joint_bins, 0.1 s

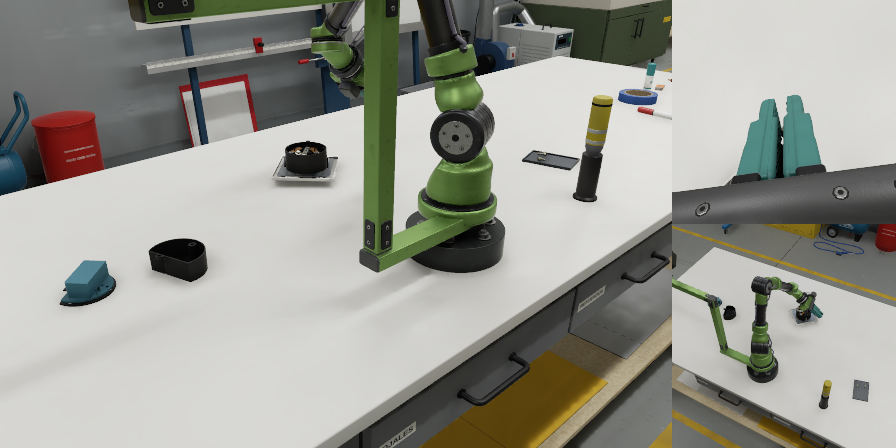R joints -24 14 -26 122 -73 61 -78, 364 -160 933, 13 -74 -66, -99 -17 0, 8. Camera -573 751 1269, 69 -58 -44, -65 -76 -2

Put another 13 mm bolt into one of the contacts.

109 141 122 127 118 133 144 0
